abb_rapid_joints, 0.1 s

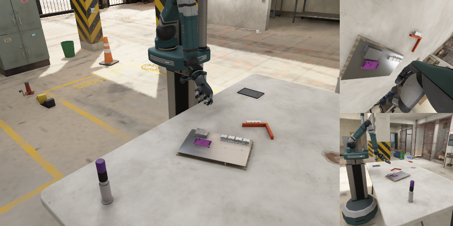R joints -70 37 135 -47 -109, 264 467 201, 79 53 -31, -60 58 -56, 3, tips 17 34 107, 18 60 108, 6 44 74. Torso joints 716. Base. Camera 1193 1270 815, -58 -66 -48, -73 68 -4
MoveAbsJ [-70.4,37.1,135.1,-46.9,-108.7], vmax, fine, tool0;
g_MoveTo 3.4;
Set_thumb [17.3,33.7,106.5];
Set_index [18.2,60.4,108.3];
Set_middle [6.4,43.7,74.1];
Set_torso [716.0];
Set_base [0.0,0.0,0.0];

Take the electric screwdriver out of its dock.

g_MoveTo 3.1;
Set_thumb [17.3,33.4,106.9];
Set_index [17.3,60.5,108.3];
Set_middle [6.3,43.8,74.3];
Set_base [52.5,0.0,0.0];
